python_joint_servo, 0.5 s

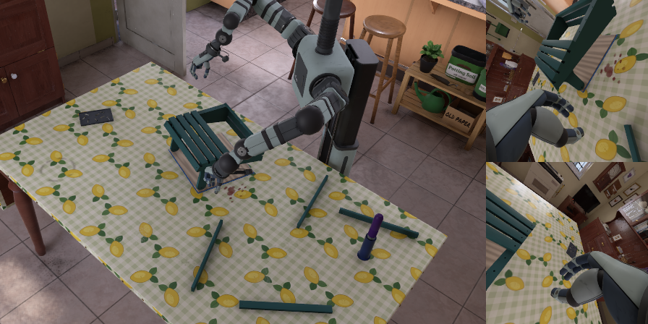R joints 122 47 68 119 69 15 -21, 504 -199 278, -1 0 -100, 100 0 -1, 24, tips 13 21 105, 19 58 105, 5 58 105, -8 33 55. L joints 130 52 17 88 17 -36 -120, 510 366 179, 12 15 -98, -29 95 11, 30, tips 13 -18 104, 20 -61 105, 5 -60 105, -8 -34 56. Torso joints 764. Base. Camera 686 1559 1449, -16 -71 -69, -98 16 7
right.servo_j([2.127, 0.823, 1.186, 2.072, 1.198, 0.257, -0.360])
right.gripper.move(0.024)
right.move_thumb(0.013, 0.021, 0.105)
right.move_index(0.019, 0.058, 0.105)
right.move_middle(0.005, 0.058, 0.105)
right.move_ring(-0.008, 0.033, 0.055)
left.servo_j([2.270, 0.916, 0.293, 1.537, 0.295, -0.633, -2.090])
left.gripper.move(0.030)
left.move_thumb(0.013, -0.018, 0.104)
left.move_index(0.020, -0.061, 0.105)
left.move_middle(0.005, -0.060, 0.105)
left.move_ring(-0.008, -0.034, 0.056)
torso.move(0.764)
base.move(0.000, 0.000, 0.000)

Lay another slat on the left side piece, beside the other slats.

right.move_middle(0.005, 0.059, 0.105)
left.servo_j([2.085, 1.038, 0.353, 1.314, 0.204, -0.621, -1.900])
left.move_thumb(0.013, -0.017, 0.104)
base.move(0.000, 0.000, -0.001)
